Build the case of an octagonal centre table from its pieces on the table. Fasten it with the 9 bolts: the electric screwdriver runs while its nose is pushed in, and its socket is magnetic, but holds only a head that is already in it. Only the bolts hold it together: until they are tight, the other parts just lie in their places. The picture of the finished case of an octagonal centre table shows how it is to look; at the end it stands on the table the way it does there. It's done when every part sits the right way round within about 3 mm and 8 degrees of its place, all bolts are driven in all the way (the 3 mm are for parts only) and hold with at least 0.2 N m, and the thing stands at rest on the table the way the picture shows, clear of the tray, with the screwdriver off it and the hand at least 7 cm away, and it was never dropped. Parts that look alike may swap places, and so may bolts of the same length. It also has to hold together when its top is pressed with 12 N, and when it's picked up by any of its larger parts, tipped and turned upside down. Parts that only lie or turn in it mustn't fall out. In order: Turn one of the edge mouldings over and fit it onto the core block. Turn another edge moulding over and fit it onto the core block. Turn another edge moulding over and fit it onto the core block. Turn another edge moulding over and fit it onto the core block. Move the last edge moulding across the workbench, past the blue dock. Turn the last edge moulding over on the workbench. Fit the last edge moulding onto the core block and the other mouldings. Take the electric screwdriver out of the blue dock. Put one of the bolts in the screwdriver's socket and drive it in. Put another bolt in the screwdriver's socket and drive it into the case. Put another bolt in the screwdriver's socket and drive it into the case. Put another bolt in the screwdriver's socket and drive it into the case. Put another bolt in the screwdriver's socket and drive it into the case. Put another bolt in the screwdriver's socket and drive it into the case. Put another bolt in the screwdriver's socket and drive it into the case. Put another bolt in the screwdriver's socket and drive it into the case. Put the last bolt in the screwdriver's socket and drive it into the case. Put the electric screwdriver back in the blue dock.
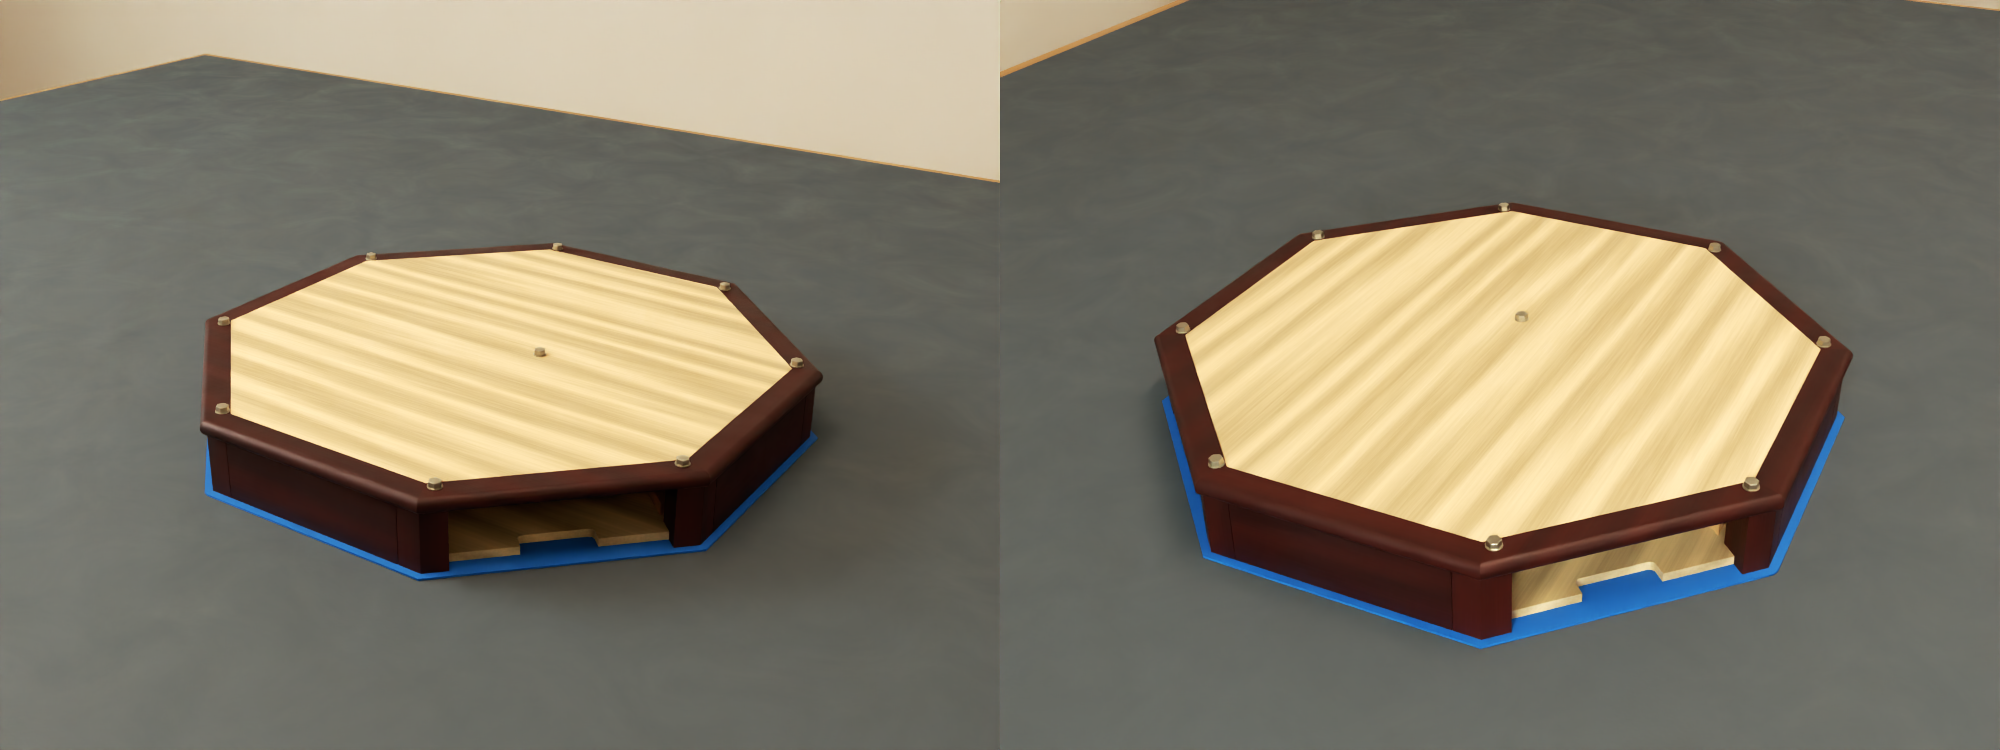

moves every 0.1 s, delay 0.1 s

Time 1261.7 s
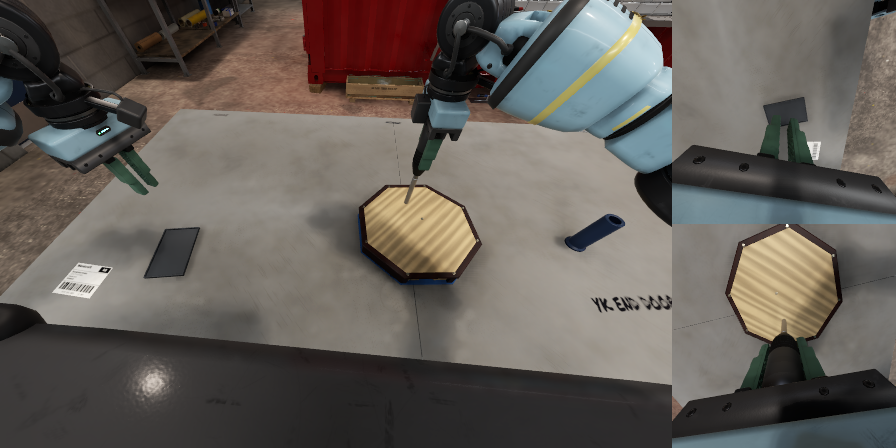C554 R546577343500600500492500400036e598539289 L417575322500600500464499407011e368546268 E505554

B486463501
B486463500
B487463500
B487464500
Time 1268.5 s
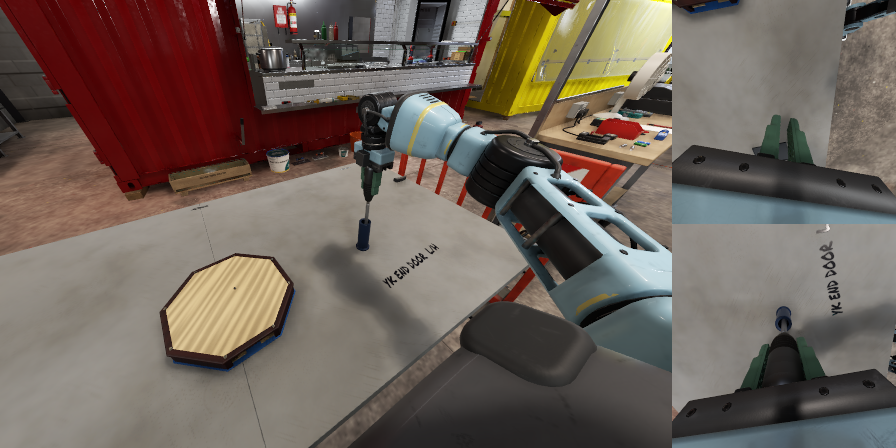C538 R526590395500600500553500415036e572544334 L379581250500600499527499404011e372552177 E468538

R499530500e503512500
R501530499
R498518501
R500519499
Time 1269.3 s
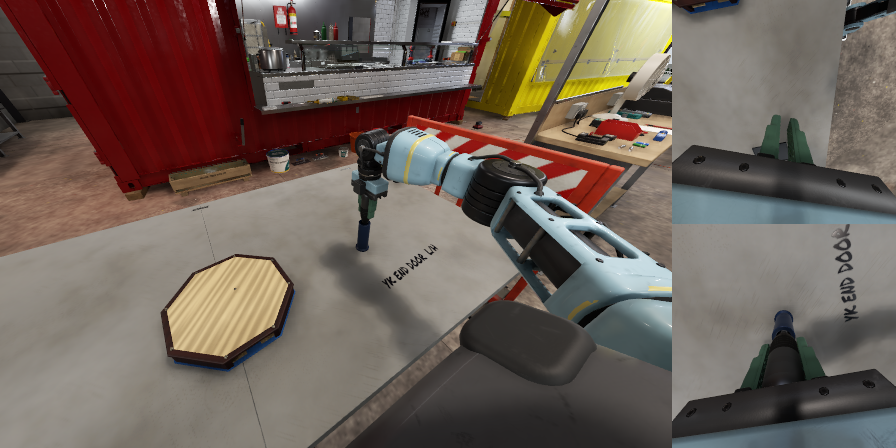C538 R526606395500600500553500415036e572551334 L379581250500600499528499404011e372552177 E468538

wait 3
R500499499
R500501500
R500502500
R500503500
R500503500
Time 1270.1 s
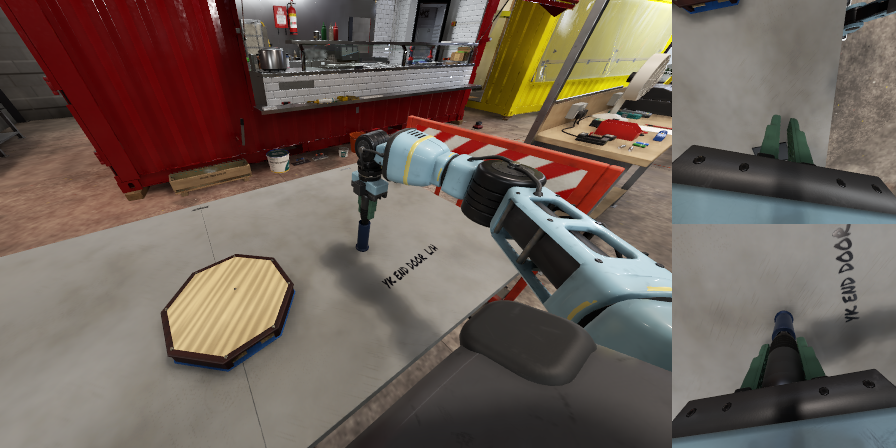C538 R526607395500600500553500415036e572552334 L379581250500600499528499404011e372552177 E468538

R500504500
R500503500
R500503500
R501502500
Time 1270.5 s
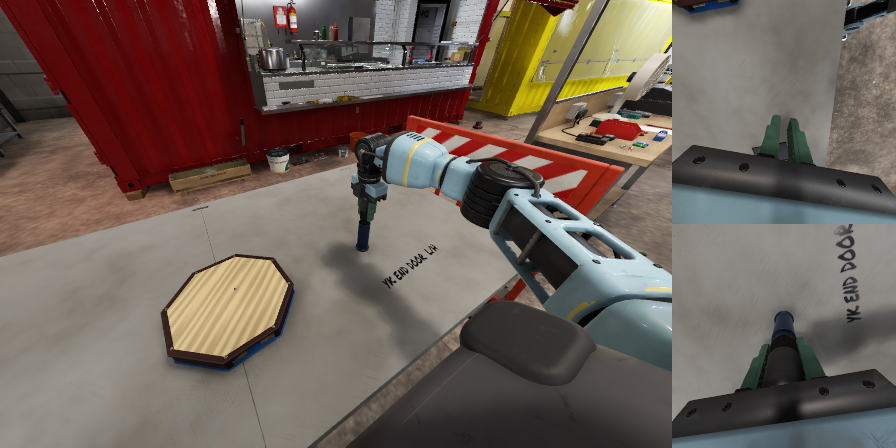C538 R526609396500600500553500415036e572553334 L379581250500600499528499404011e372552177 E468538

R501498500
hold
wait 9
R501500500500500499514
R501500500500500499512
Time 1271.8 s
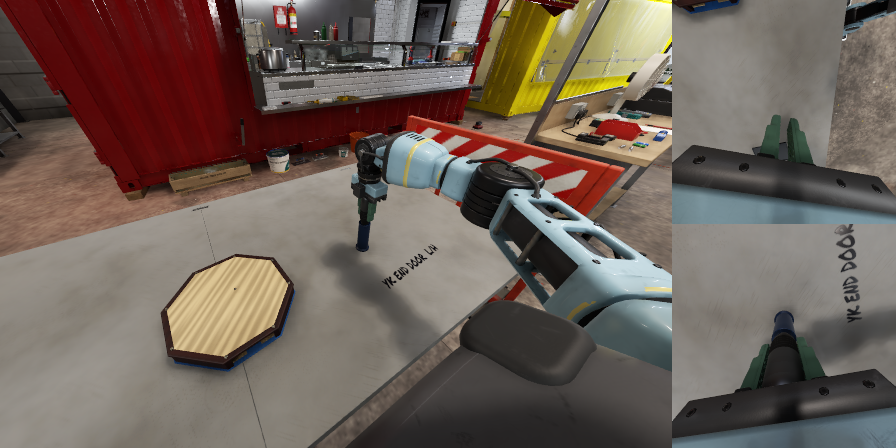C538 R526609396500600500553500415041e572553334 L379581250500600499528499404011e372552177 E468538

hold
hold
R500500500500500500517
R499497499
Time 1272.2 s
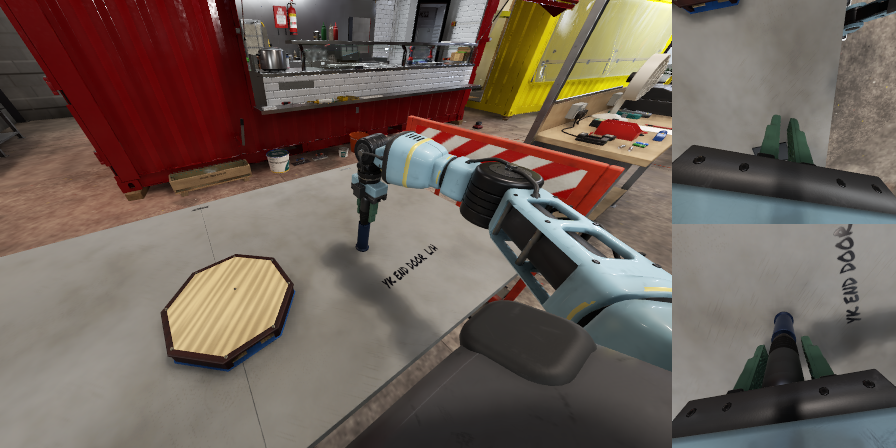C538 R526609396501600500553500415056e572552334 L379581250500600499528499404011e372552177 E468538

R499493499500500500514
R499485500
R500476501
R500469501
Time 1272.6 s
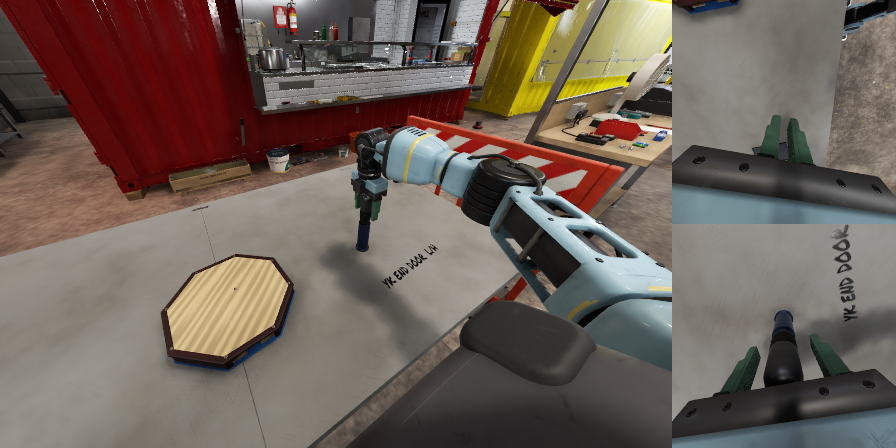C538 R526602396500600500553500415070e572550334 L379581250500600499528499404011e372552177 E468538

R501467500
R500466499
R500465499
R499467499
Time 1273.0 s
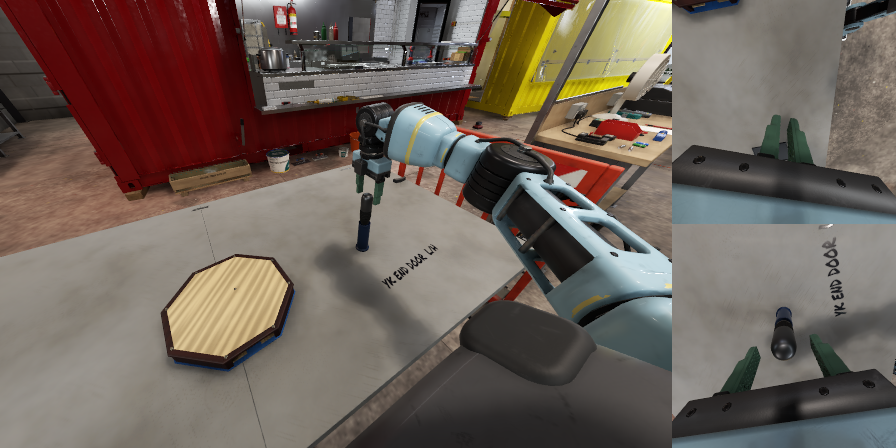C538 R526587395500600500553500415070e571543334 L379581250500600499528499404011e372552177 E468538

R499470498
R499478499
R500486500
R501494501
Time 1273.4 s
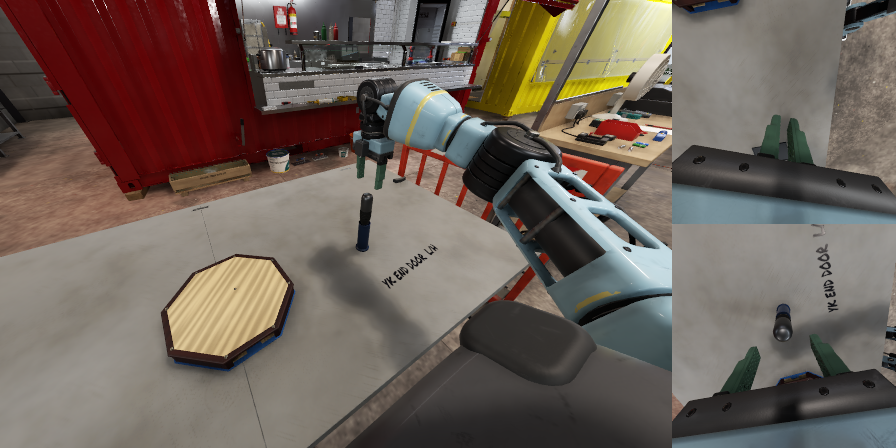C538 R526577395500600500553500415070e569539334 L379581250500600499528499404011e372552177 E468538

hold
R500500500
hold
hold
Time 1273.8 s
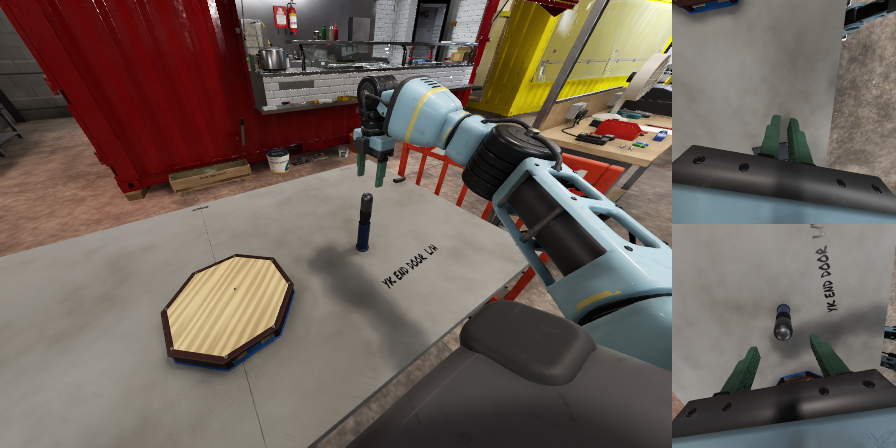C538 R526577395500600500553500415070e569538333 L379581250500600499528499404011e372552177 E468538

hold
hold
hold
hold
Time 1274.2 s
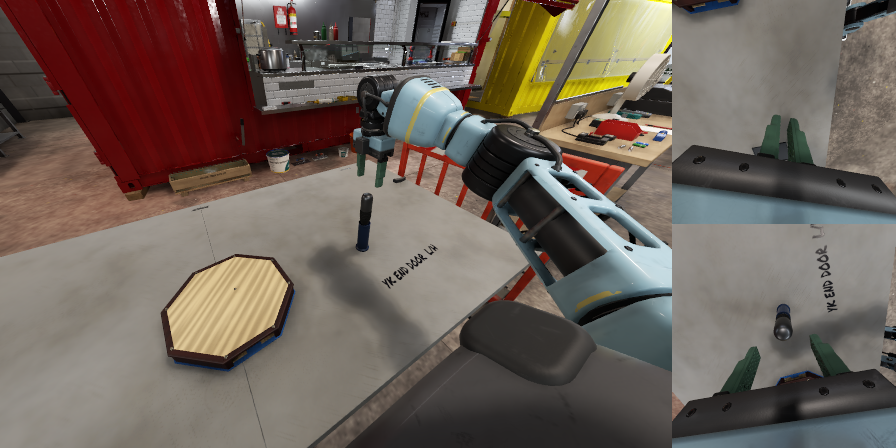C538 R526577395500600500553500415070e569538333 L379581250500600499528499404011e372552177 E468538

hold
hold
hold
hold
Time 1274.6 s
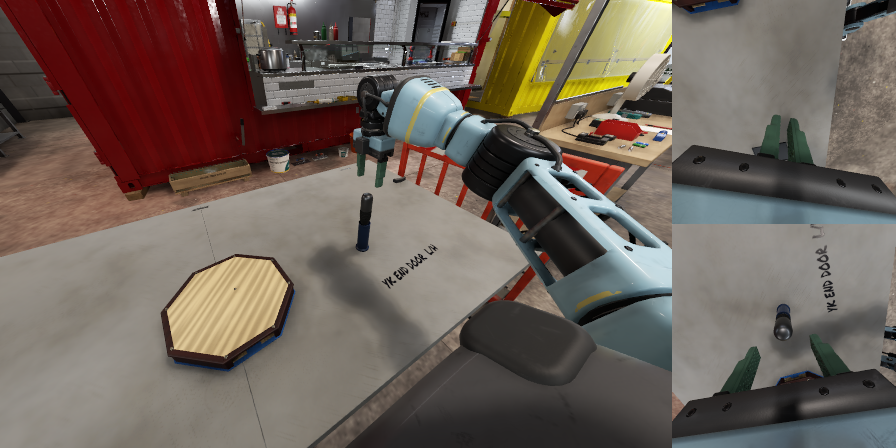C538 R526577395500600500553500415070e569538333 L379581250500600499528499404011e372552177 E468538

done
